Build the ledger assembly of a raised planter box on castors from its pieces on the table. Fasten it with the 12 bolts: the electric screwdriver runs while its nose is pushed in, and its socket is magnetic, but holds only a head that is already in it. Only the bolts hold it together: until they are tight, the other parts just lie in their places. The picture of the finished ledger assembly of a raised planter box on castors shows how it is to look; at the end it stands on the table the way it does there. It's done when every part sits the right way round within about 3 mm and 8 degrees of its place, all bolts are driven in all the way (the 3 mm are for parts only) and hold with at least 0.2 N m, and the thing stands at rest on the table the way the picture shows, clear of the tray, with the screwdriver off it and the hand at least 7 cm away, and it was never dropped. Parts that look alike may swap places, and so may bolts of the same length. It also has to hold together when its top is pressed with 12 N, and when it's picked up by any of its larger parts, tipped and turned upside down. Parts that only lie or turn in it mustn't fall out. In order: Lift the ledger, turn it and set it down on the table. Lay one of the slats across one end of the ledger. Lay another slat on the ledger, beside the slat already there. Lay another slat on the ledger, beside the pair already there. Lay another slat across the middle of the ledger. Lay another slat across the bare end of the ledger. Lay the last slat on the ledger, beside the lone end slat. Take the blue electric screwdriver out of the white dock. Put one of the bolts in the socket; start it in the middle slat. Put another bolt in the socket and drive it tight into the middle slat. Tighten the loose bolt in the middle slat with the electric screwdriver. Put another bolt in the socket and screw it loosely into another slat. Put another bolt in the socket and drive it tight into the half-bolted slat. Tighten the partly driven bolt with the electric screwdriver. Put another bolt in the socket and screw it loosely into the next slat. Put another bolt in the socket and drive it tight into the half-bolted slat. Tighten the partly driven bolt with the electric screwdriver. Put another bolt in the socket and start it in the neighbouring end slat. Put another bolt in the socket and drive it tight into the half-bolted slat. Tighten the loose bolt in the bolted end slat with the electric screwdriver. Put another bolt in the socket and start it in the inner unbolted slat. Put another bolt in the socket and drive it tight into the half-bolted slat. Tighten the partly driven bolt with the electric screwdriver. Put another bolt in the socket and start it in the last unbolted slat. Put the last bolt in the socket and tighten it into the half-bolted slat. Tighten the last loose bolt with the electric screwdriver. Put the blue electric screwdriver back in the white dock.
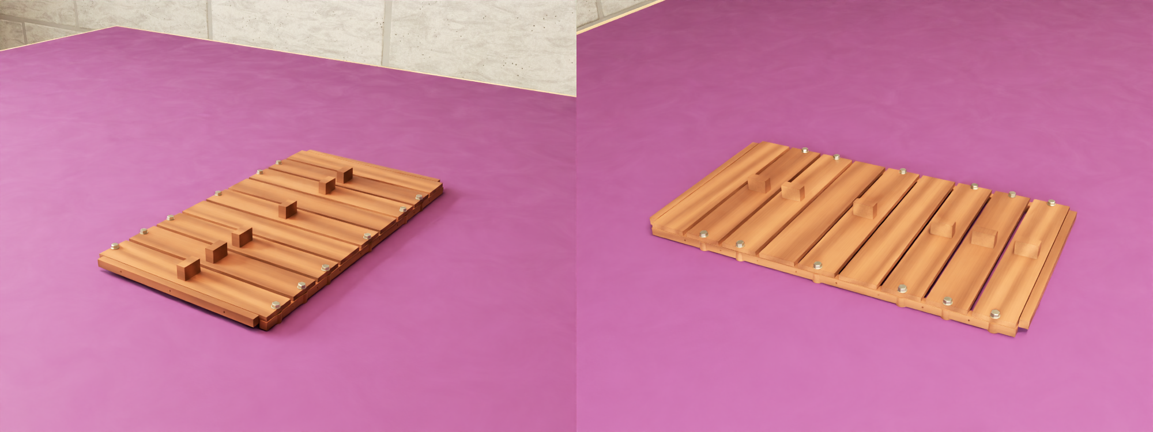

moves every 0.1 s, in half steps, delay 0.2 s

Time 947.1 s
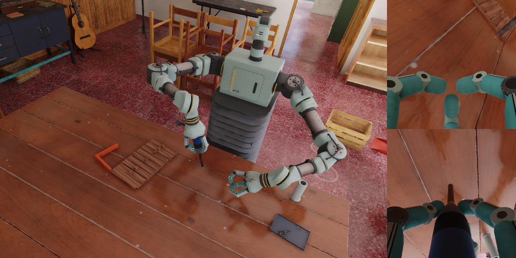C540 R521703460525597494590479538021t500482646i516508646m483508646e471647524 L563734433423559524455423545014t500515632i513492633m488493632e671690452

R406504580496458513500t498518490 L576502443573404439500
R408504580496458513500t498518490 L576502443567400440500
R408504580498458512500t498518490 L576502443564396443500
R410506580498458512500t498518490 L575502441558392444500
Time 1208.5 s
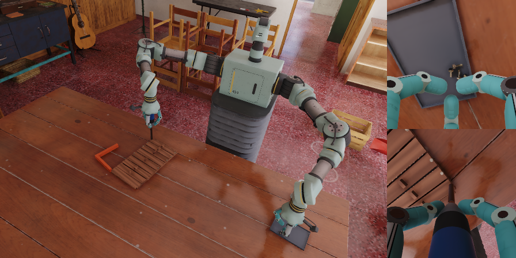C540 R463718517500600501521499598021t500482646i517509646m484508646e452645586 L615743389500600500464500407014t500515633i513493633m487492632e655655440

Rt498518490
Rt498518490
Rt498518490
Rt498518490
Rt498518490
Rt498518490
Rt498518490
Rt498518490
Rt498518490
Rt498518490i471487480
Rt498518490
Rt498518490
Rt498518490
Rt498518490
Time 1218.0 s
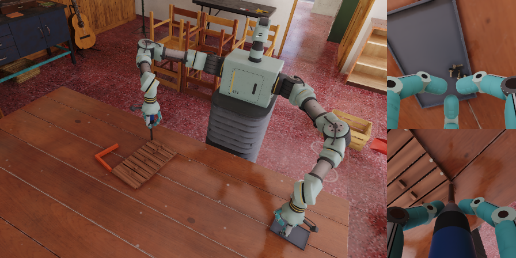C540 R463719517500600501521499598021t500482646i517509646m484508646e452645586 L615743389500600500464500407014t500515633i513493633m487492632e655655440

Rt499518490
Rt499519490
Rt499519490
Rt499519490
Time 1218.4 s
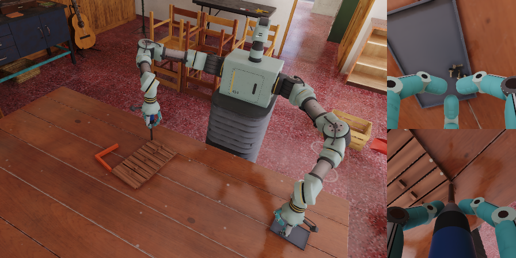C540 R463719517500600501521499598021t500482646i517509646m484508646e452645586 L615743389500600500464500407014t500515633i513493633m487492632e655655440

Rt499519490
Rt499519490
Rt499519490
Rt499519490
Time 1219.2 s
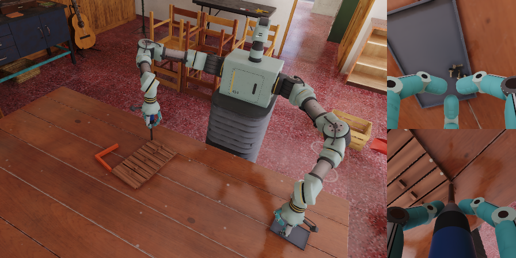C540 R463719517500600501521499598021t500482646i517509646m484508646e452645586 L615743389500600500464500407014t500515633i513493633m487492632e655655440

Rt499519490
Rt499519490
Rt499519490
Rt499519490
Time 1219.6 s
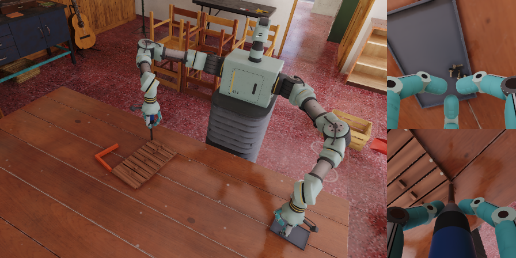C540 R463719517500600501521499598021t500482646i517509646m484508646e452645586 L615743389500600500464500407014t500515633i513493633m487492632e655655440

Rt499519490
Rt499519490
Rt499519490i469490480
Rt499519490
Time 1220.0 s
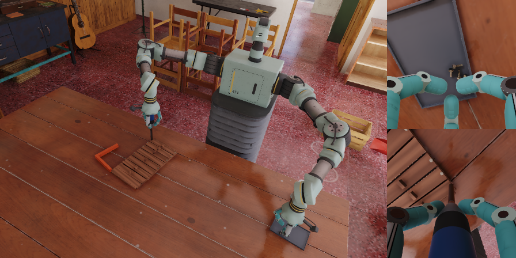C540 R463719517500600501521499598021t500482646i517509646m484508646e452645586 L615743389500600500464500407014t500515633i513493633m487492632e655655440

Rt499519490
Rt499519490
Rt499519490
Rt499519490
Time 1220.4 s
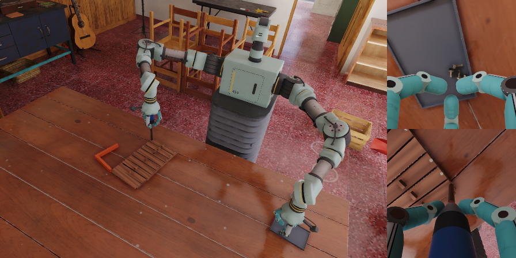C540 R463719517500600501521499598021t500482646i517509646m484508646e452645586 L615743389500600500464500407014t500515633i513493633m487492632e655655440

Rt499519490
Rt499519490
Rt499519490
Rt499519490
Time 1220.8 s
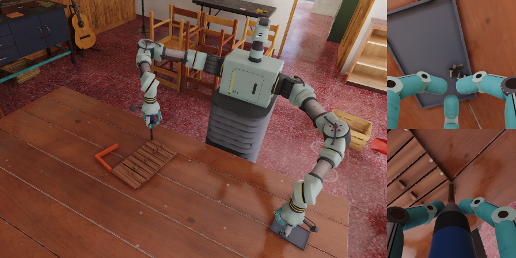C540 R463719517500600501521499598021t500482646i517509646m484508646e452645586 L615743389500600500464500407014t500515633i513493633m487492632e655655440

Rt499519490
Rt499519490
Rt499519490
Rt499519490
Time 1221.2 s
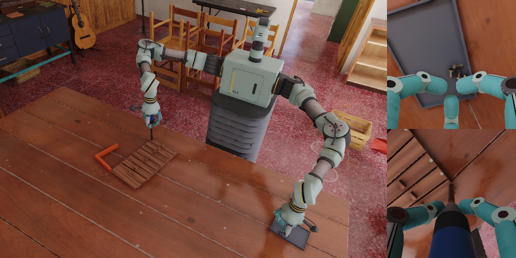C540 R463719517500600501521499598021t500482646i517509646m484508646e452645586 L615743389500600500464500407014t500515633i513493633m487492632e655655440

Rt499519490
Rt499519490
Rt499519490
Rt499519490
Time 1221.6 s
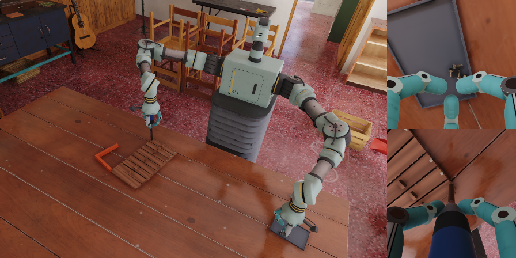C540 R463719517500600501521499598021t500482646i517509646m484508646e452645586 L615743389500600500464500407014t500515633i513493633m487492632e655655440

Rt499519490
Rt499519490
Rt499519490
Rt499519490
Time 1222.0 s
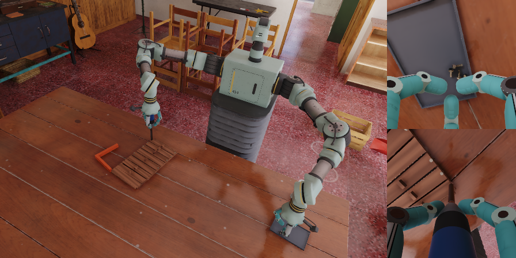C540 R463719517500600501521499598021t500482646i517509646m484508646e452645586 L615743389500600500464500407014t500515633i513493633m487492632e655655440

Rt499519490
Rt499519490
Rt499519490
Rt499519490
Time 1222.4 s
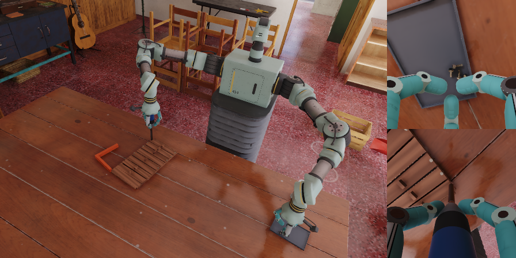C540 R463719517500600501521499598021t500482646i517509646m484508646e452645586 L615743389500600500464500407014t500515633i513493633m487492632e655655440

Rt499519490i468491479
Rt499519490
Rt499519490m525482481
Rt499519490
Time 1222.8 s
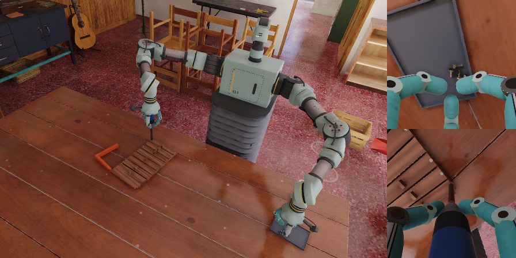C540 R463719517500600501521499598021t500482646i517509646m484508646e452645586 L615743389500600500464500407014t500515633i513493633m487492632e655655440

Rt499519490
Rt499519490i469490479
Rt499519490
Rt499519490
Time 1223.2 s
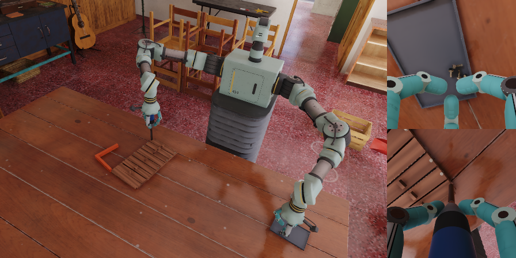C540 R463719517499600501521499598021t500482646i517509646m483508646e452645586 L615743389500600500464500407014t500515633i513493633m487492632e655655440

R504498499500500502500t499519490
R508498497503500506500t499519490
R515498491508500513500t499519490
R522498486513500520500t499519490
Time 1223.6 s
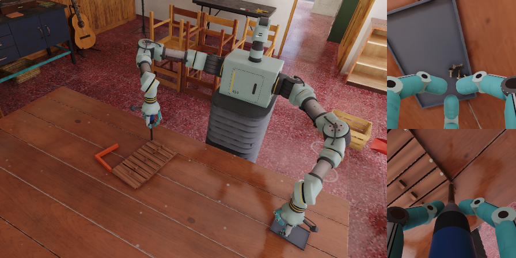C540 R463719517499600501521499598021t500482646i517509646m483508646e452645585 L615743389500600500464500407014t500515633i513493633m487492632e655655440

R529502481519500527500t499519490
R535504478521500531500t499519490e515464384
R537508476524500533500t499519490
R537510476524500535500t499519490m526483480
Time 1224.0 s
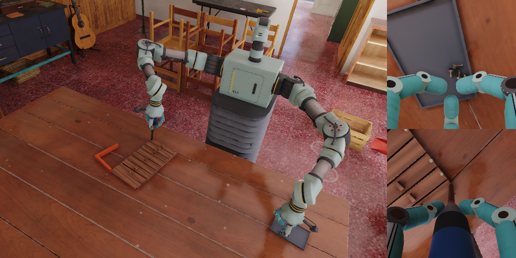C540 R466720515487599509521494597021t500482646i517509646m483508646e452642576 L615743389500600500464500407014t500515633i513493633m487492632e655655440

R535512478523500531500t499519490
R530510483519500527500t499519490m526483481
R522506488513500520500t499519490
R515500493508500513500t499519490m527482480
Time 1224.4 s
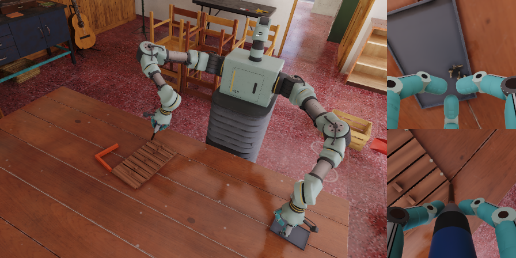C540 R472721511468592523523484596021t500482646i517509646m483508646e457637555 L615743389500600500464500407014t500515633i513493633m487492632e655655440

R510492496t499519490i469489480m526483481
R506486499t499519490
R504482499t499519490m526484482
R504484499t499519490
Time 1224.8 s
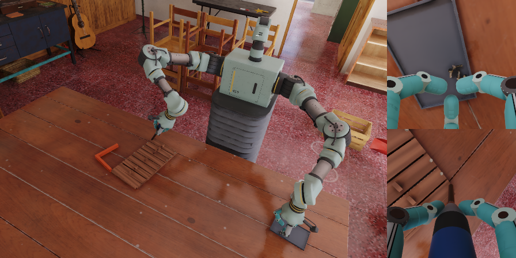C540 R474722510461588528525481595021t500482646i516510646m483507646e461636544 L615743389500600500464500407014t500515633i513493633m487492632e655655440

R502486500t499519490i470488480m527484481
R502492500t499519490m527484480
Rt499519490
Rt499519490m527485481
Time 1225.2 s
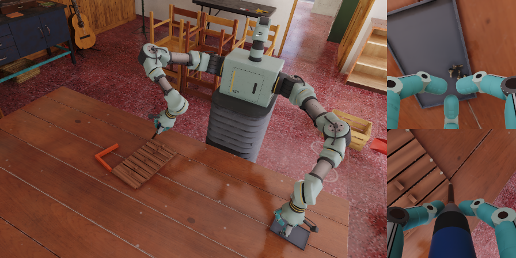C540 R475720509461588528525481595021t500482646i516510646m482507646e462635544 L615743389500600500464500407014t500515633i513493633m487492632e655655440

Rt499519490i471487480
Rt499519490
Rt499519489m528485480
Rt499519490
Rt499519490
Rt499519490
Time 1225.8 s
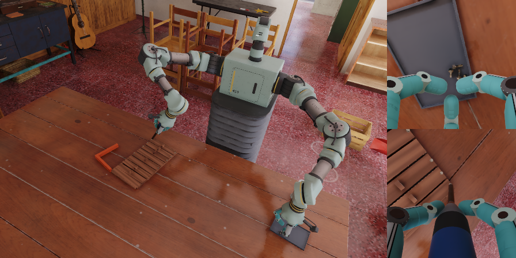C540 R475720509461588528525481595021t500482646i516509646m483507646e462635544 L615743389500600500464500407014t500515633i513493633m487492632e655655440

Rt499519490
Rt499519490
Rt499519490i471486480
Rt499519490
Rt499519490m528486480
Rt499519490
Rt499519490
Rt499519490
Rt499519490
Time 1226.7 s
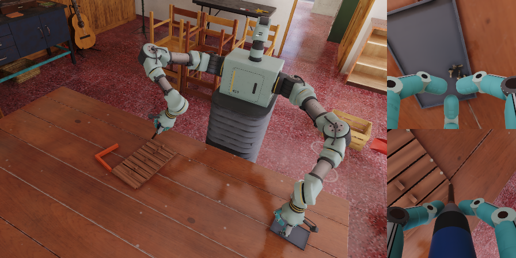C540 R475720509461588528525481595021t500482646i516509646m483508646e462635544 L615743389500600500464500407014t500515633i513493633m487492632e655655440

Rt499519490
Rt499519490
Rt499519490m529486480
Rt499519490
Rt499519490
Rt498519490m528486480
Rt498519490
Rt498519490
Rt498519490
Rt498519490i471486480
Rt498519490
Rt498519490
Rt498519490m529486480
Rt498519490
Rt498519490i471485480
Rt498519490
Rt498519489m529486479
Rt498519490
Rt498519490
Rt498519490
Rt498519490
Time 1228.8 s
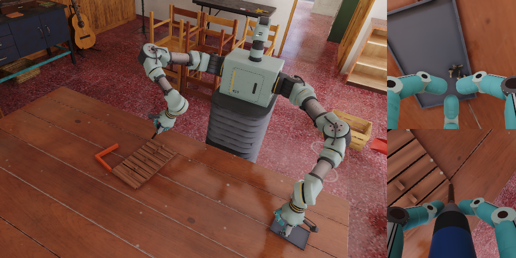C540 R475720509461588528525481595021t500482646i517509646m483508646e462635544 L615743389500600500464500407014t500515633i513493633m487492632e655655440

Rt498519490
Rt498519490
Rt498519490
Rt498519490
Rt498519490
Rt498519490
Rt498519490
Rt498519490
Rt498519490
Rt498519490
Rt498519490i471485480
Rt498519490
Rt498519490
Rt498519490
Rt498519490
Rt498519490
Rt498519490
Rt498519490
Rt498519490
R500494502t498519490
R500486502t498519490
R502476502t498519490
R508466497497500496500t498519490
R515462491495500493500t498519490
R528462483489502484500t498519490
